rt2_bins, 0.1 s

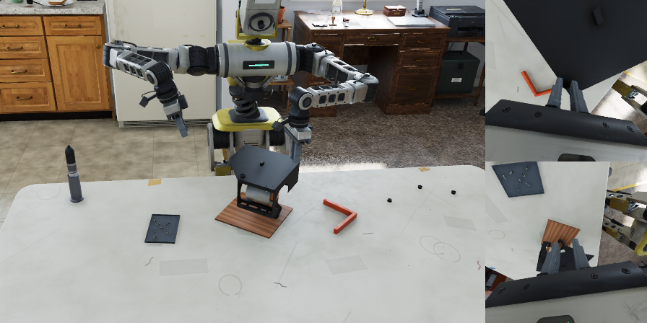R 382 -295 294, 1 34 -94, -100 4 0, 24. L 453 65 213, 0 0 -100, -99 -15 0, 15. Base. Camera 1886 -377 1037, -85 16 -49, 17 99 3

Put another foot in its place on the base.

0 128 128 128 128 128 128 199 128 128 127 128 128 128 255 128 128 128
